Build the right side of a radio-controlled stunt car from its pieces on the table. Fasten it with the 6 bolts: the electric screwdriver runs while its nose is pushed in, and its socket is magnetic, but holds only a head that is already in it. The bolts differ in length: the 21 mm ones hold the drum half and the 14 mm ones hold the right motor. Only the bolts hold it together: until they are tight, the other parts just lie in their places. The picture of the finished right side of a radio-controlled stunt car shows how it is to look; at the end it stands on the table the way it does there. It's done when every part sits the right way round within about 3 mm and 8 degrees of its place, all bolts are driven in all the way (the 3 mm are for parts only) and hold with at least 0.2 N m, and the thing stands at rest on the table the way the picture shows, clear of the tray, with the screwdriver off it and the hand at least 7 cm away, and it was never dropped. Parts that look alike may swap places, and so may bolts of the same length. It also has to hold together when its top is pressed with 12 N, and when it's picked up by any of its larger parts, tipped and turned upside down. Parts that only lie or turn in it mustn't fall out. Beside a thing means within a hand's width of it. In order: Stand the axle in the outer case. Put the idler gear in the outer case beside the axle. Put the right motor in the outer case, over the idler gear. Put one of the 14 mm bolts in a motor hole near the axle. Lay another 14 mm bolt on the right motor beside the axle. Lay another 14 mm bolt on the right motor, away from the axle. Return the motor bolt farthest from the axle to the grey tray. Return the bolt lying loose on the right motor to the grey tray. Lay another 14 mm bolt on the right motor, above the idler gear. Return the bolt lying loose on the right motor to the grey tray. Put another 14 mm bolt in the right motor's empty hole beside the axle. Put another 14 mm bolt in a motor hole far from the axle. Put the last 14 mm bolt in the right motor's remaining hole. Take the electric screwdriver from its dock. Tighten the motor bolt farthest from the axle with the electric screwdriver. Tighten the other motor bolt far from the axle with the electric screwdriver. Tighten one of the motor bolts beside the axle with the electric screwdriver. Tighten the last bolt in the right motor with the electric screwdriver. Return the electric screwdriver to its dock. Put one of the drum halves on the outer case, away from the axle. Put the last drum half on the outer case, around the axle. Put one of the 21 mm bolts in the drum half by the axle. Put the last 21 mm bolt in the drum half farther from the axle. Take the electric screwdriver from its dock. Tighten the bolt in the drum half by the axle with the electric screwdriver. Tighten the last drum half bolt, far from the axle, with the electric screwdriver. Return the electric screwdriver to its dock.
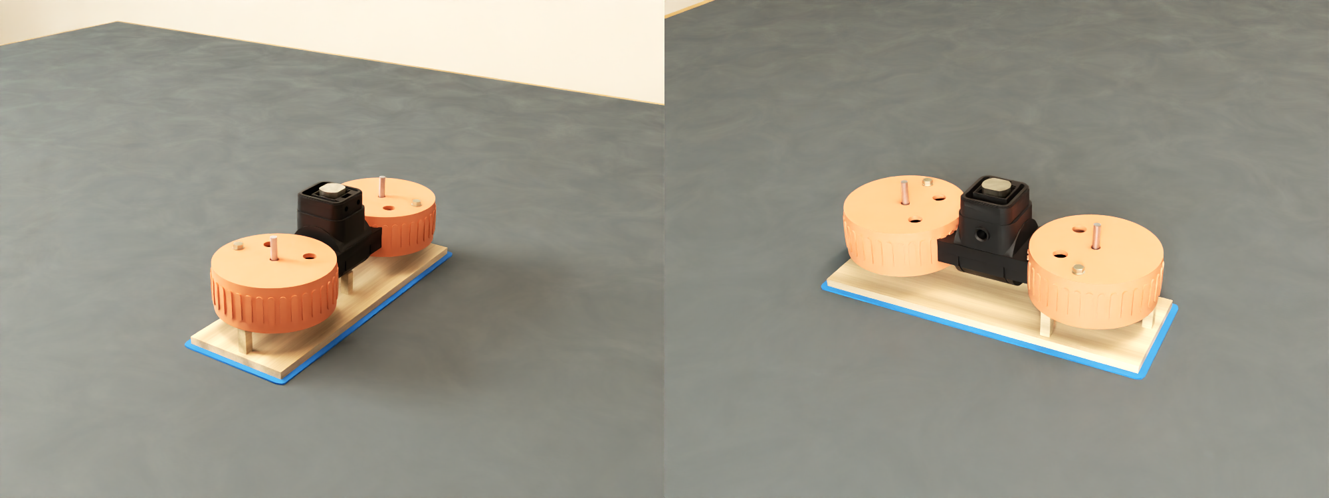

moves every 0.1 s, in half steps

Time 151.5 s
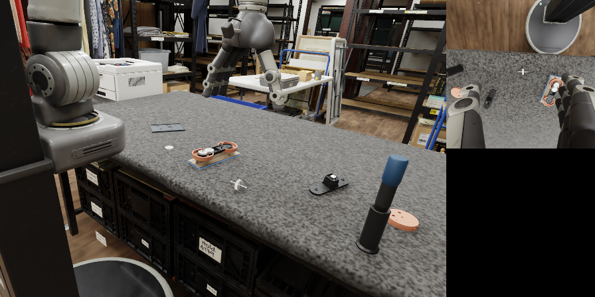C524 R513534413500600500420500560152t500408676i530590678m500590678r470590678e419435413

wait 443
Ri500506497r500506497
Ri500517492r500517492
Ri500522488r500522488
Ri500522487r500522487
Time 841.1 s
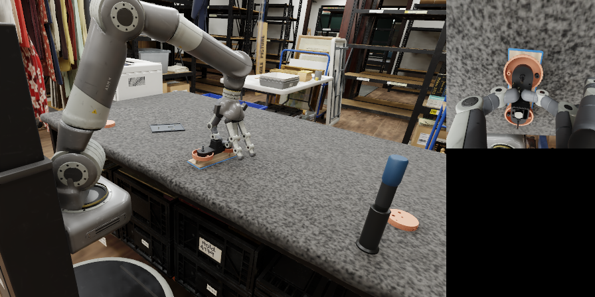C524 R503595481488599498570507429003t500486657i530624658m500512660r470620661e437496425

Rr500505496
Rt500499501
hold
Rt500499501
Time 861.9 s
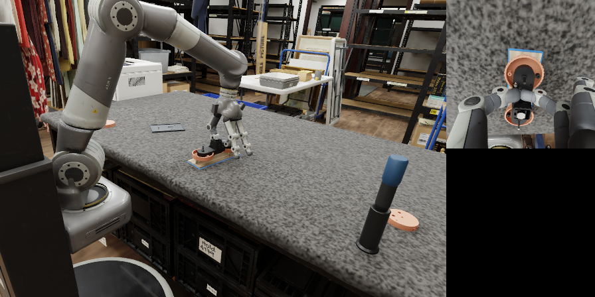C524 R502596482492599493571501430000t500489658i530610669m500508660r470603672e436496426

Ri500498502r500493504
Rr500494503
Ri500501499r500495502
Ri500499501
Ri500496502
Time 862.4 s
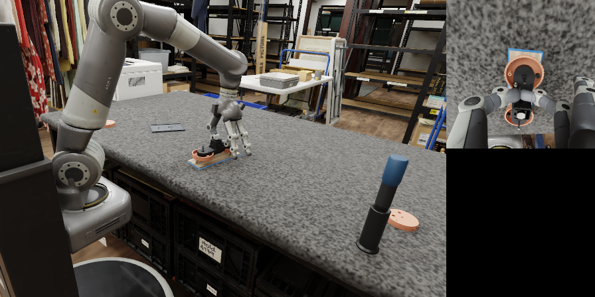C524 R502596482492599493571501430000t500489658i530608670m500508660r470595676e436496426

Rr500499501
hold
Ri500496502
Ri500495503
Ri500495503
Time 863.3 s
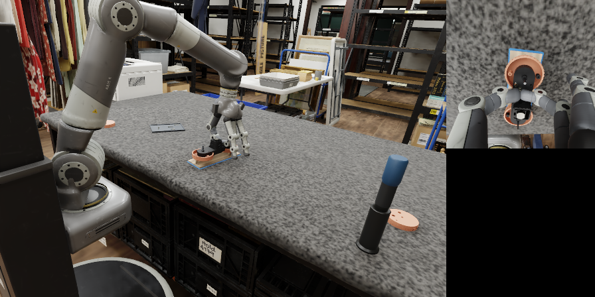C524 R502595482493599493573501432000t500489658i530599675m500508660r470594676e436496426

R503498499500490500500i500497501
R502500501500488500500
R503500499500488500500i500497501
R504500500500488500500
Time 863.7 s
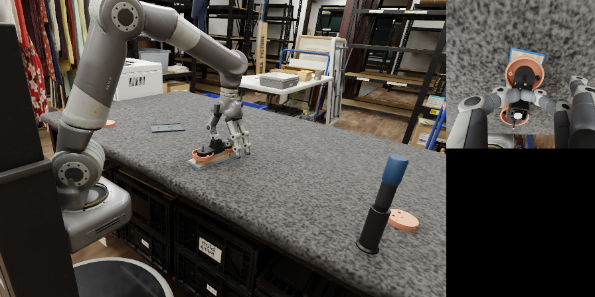C524 R503595482493599493579501439000t500489658i530596676m500508660r470594676e436496427

R504500500500488500500
R503500499500488500500
R503498499500488500500
R503498499500488500500
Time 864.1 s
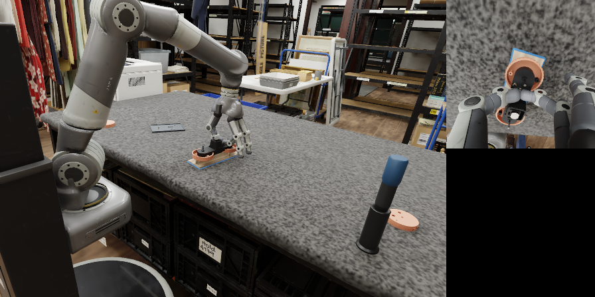C524 R504595482494599492584501446000t500489658i530594676m500508660r470594676e437496427

R503500499500492500500
R501500498501496498500
R500500500
R500500500500498500500
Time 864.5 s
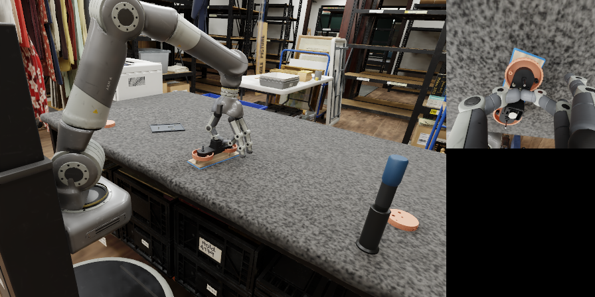C524 R504595482495600492587501450000t500489658i530594676m500508660r470594676e436496426

hold
R500500500
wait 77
R500498500
R497498501
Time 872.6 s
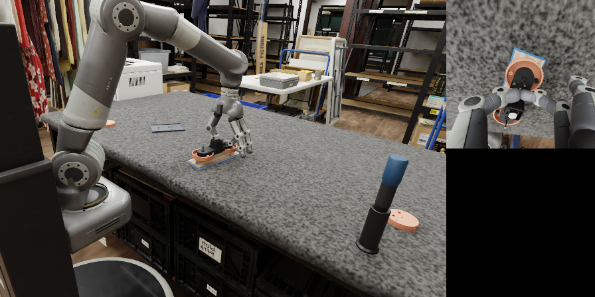C524 R504595482495600492587501451000t500489658i530594676m500508660r470594676e436496427

R496498503
R495496504
R495494504
R494494503
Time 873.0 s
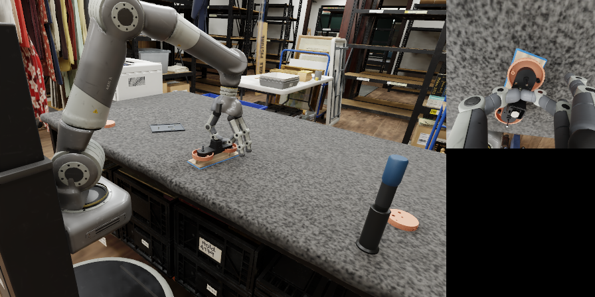C524 R503594482495600492587501451000t500489658i530594676m500508660r470594676e436496427

R491494504
R488494505
R488492505
R488492505
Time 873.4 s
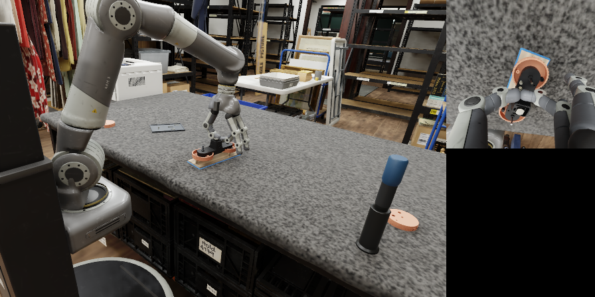C524 R501593483495600492587501451000t500489658i530594676m500508660r470594676e434495426

R489492508
R488492509
R488490509
R486486508
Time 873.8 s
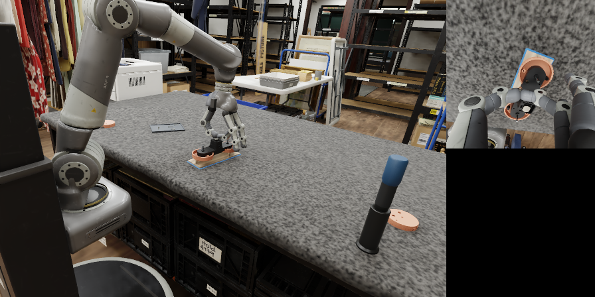C524 R498591485495600492587501451000t500489658i530594676m500508660r470594676e433495426

R484480509
R481476510
R477474513
R474478518500498500500
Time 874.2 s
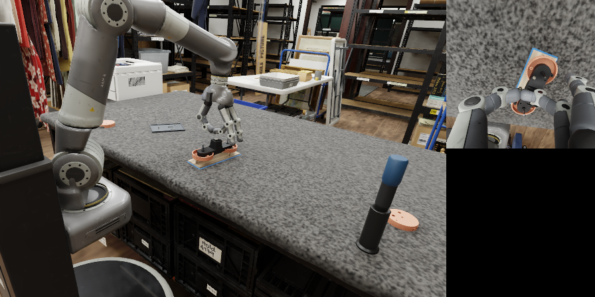C524 R494586487495600492587501451000t500489658i530594676m500508660r470594676e429494426

R473484524498494499500
R469492531498492499500
R464500540500488500500
R460506544500486500500
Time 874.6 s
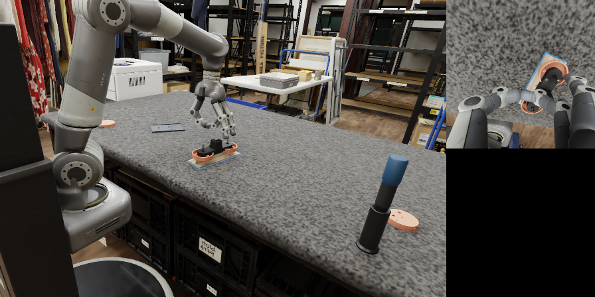C524 R487584494496600491590500456000t500489658i530594676m500508660r470594676e428494427

R458510548498484499500
R455510548499484497500
R455510548501484498500
R455510548501484498500
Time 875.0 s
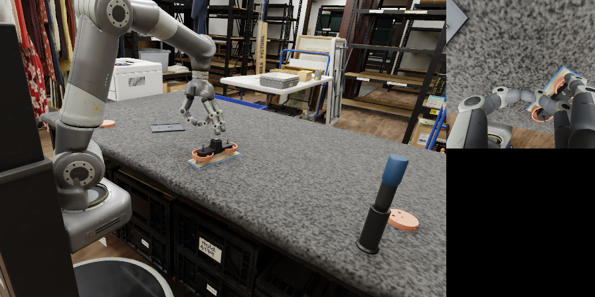C524 R477586505499599490595498468000t500489658i530594676m500508660r470594676e428494430

R456510551501484498500
R454508550501486498500
R454508550500486500500e516508520
R454508550498484499500
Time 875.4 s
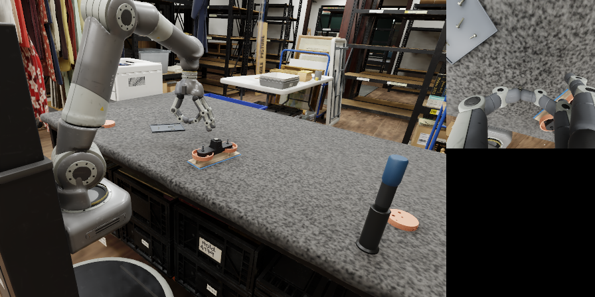C524 R467588516501599490598497479000t500489658i530594676m500508660r470594676e430496435

R455508548499484497500
R453506547501484498500
R458506548501484498500
R460506549501484498500
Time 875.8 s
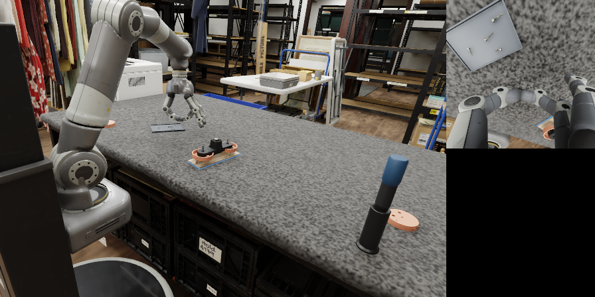C524 R458590527504599489599495491000t500489658i530594676m500508660r470594676e432498441

R457508549501484498500
R456508551501484498500
R457510549501486498500
R459510550501486498500
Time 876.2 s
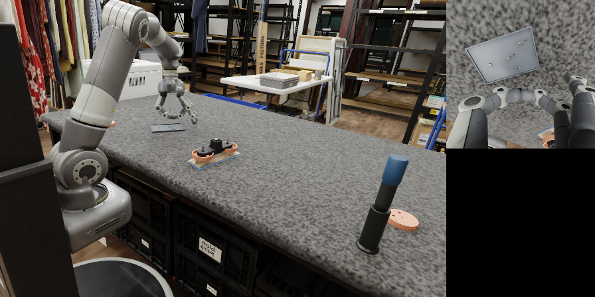C524 R448592538506599490600494503000t500489658i530594676m500508660r470594676e434501449

R459508550501484498500m500494497
R459510546501484498500t500502499i500502499m500496498r500502499e506520535
R463514539503486499500i500506497r500506497
R474520531503490499500i500508496r500508496
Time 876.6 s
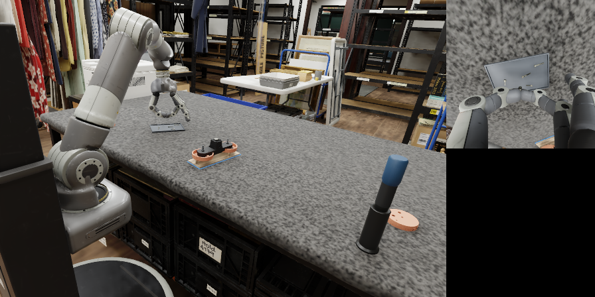C524 R439594548509599491599493515000t500490657i530596675m500507660r470596676e435506458

R481524522501494498500i500508496r500508496
R489526512500496500500
R494526503i500503498r500503498
R497522501i500502499r500502499
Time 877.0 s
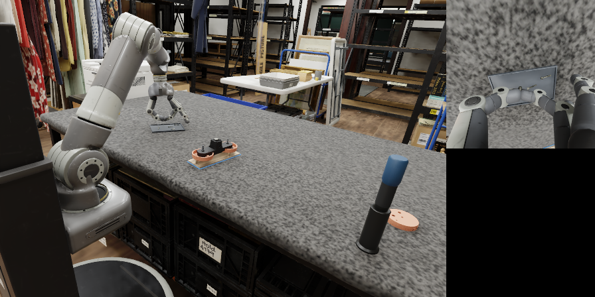C524 R437600551510599491598492518000t500490657i530604671m500507660r470604672e435508462

R500514500
R501506498
hold
hold
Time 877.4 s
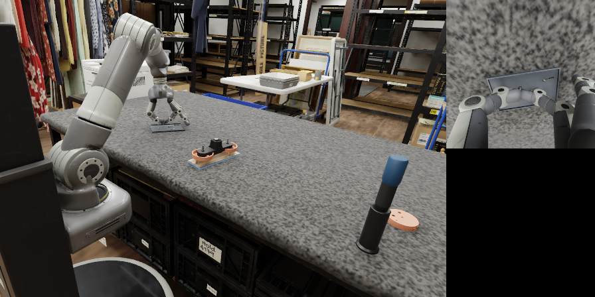C524 R436602551509599492598492518000t500490657i530605671m500507660r470605671e435508462

R500500500
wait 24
Rm500496497
hold
hold
hold
hold
hold
hold
Rm500495497
hold
hold
hold
hold
hold
hold
hold
R500502500
R500504500t500501500
R500508500
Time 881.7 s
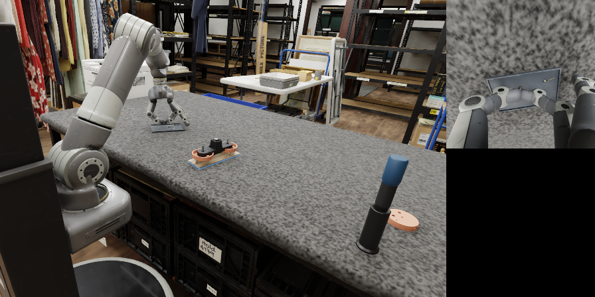C524 R436602551509599492598492518000t500490657i530605671m500507660r470605671e435508462

R500510500501500498500
R500510500
R500508500
R502508501
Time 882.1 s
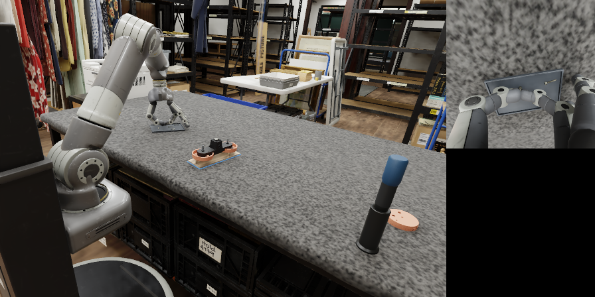C524 R436605551510599492598491518000t500490658i530605671m500507660r470605671e435509462

R500506500
R500504500
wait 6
Ri500503498r500503498
Ri500506496r500506496
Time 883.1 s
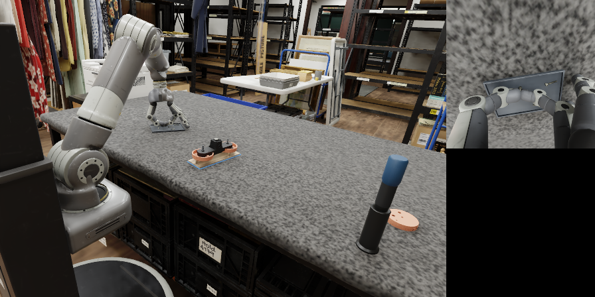C524 R437605551510599492598491518000t500490658i530606670m500507660r470606671e436509463

Ri500504498m500497498r500504498
Rt500501500i500498501m500499500r500498501
Rt500499500i500495503m500501500r500495503
Rt500497500i500496502m500503500
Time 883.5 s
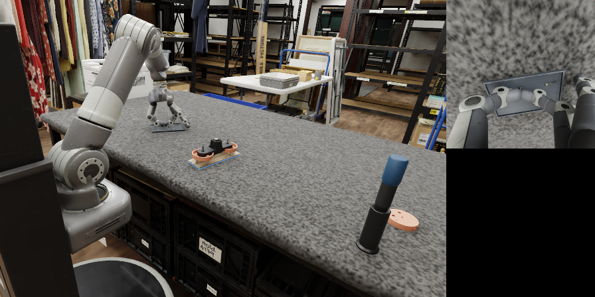C524 R437605551510599492598491518000t500490658i530607670m500507660r470607670e436509463

Rt500496500m500504500
Ri500506497m500504500r500506496
Ri500511493m500503500r500512492
Ri500513491r500514490
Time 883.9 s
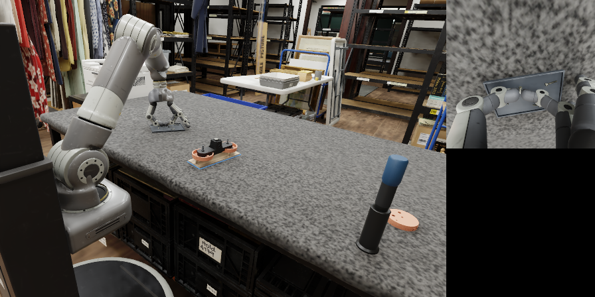C524 R437605551510599492598491518002t500486658i530612667m500512660r470611667e436509463

Rt500498500i500511491m500502500r500512491
Ri500508493m500502500r500508494
Ri500505496
Rr500502498
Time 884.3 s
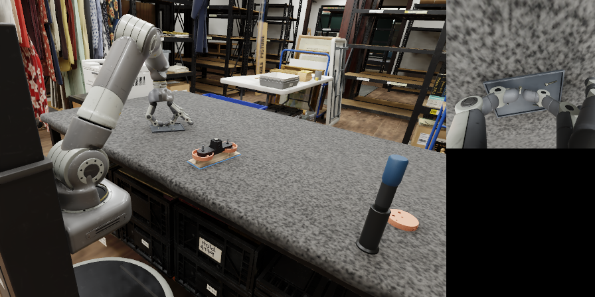C524 R437605551510599492598491518006t500484658i530623658m500514660r470624658e436509463

Ri500502499
Rr500502498
hold
Rr500504496
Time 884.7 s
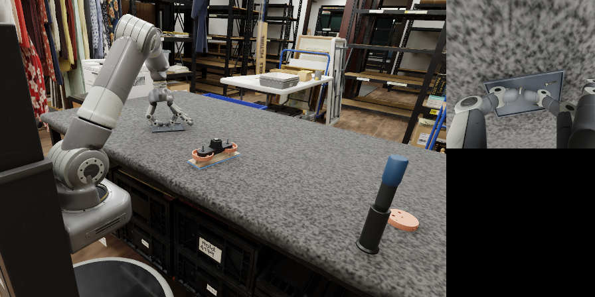C524 R437605551510599492598491518006t500484658i530623658m500514660r470622659e436509463

R500498500
hold
R501494498
R500488496
R502482492
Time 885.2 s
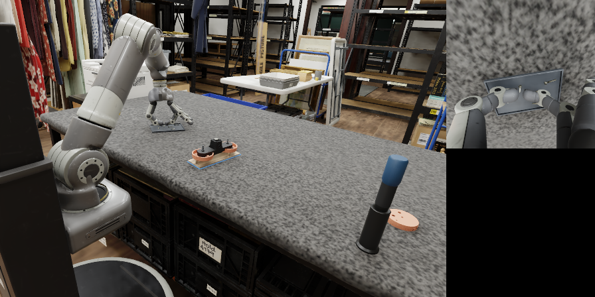C524 R437604551510599492598491518006t500484658i530623658m500514660r470622659e435508462

R501480489
R501480489
R501480489t500501500m500499500r500503497
R503484490r500504496
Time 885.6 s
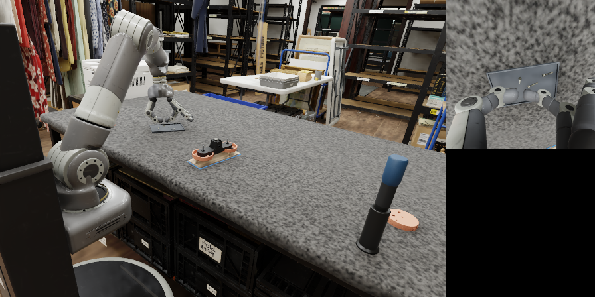C524 R437600549510599492598491518006t500484658i530623658m500514660r470622660e434506459

R501490494
R500494496
Rr500503497
hold
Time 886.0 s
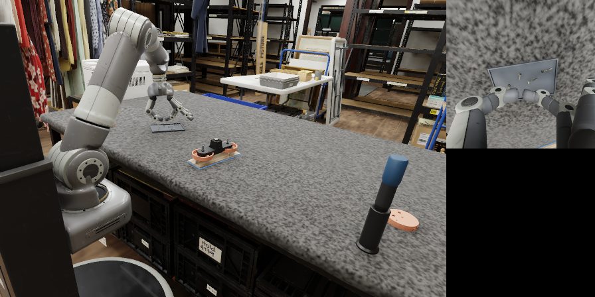C524 R437598547510599492598491518005t500485658i530623658m500513660r470622660e434505458

hold
hold
Rr500503497
hold
hold
Rr500503497
hold
Rr500503497
Rr500503497
Rr500503497
Rr500503497
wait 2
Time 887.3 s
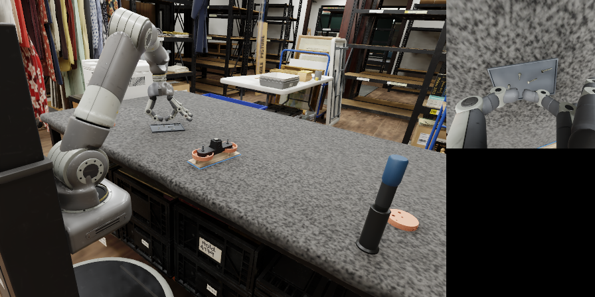C524 R437598547510599492598491518005t500485658i530623658m500513660r470616665e434505458

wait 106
R500498500
R499492502
R499488502502494501500
R500486500502486501500
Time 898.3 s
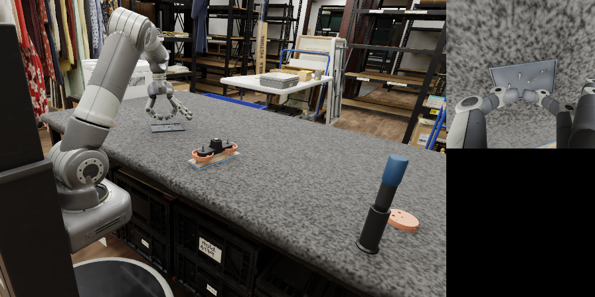C524 R437596548510599493597492521005t500485658i530623658m500513660r470616665e433505457

R500486500504476502500
R498486499505466503500i500502498e505490478
R497488496505458503500
R497492496507448504500r500506495
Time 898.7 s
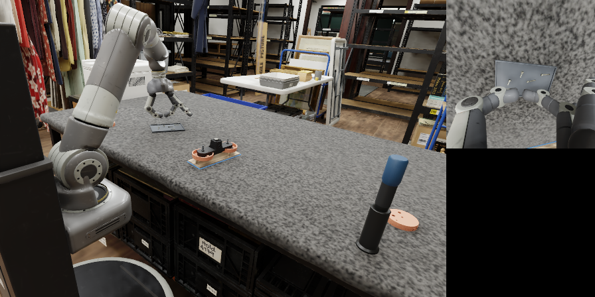C524 R437594548509600500588492548005t500485658i530623659m500513660r470616665e434503453

R496498500508442507500
R498500499508440507500
R498500499507438508500r500505496
R496502498506438510500r500505496e527502480
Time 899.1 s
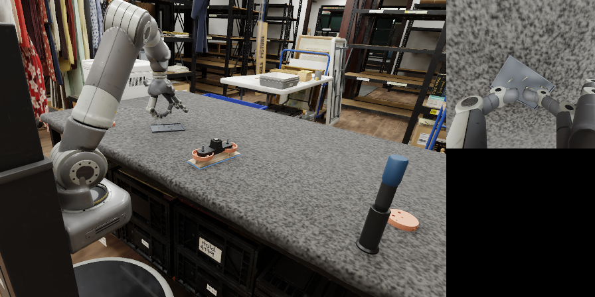C524 R436593548502600508556492582005t500485658i530623659m500513660r470620661e436501447

R498502499506440510500r500505496
R498502499503440511500r500504496
R496502500501438510500
R499504502501438510500r500503497e548524508
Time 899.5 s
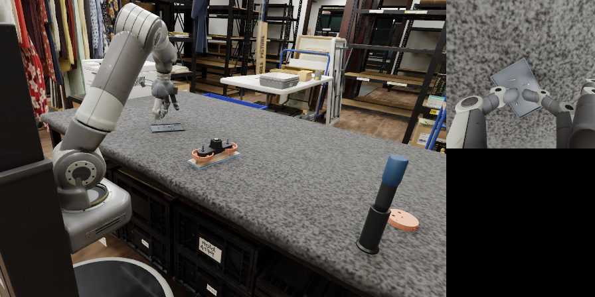C524 R435594548490599509513493599005t500485658i530623659m500513660r470621660e443503446

R500502500500438512500
R499500502499440511500r500505496
R496502503497438510500
R495502502494438511500r500502498
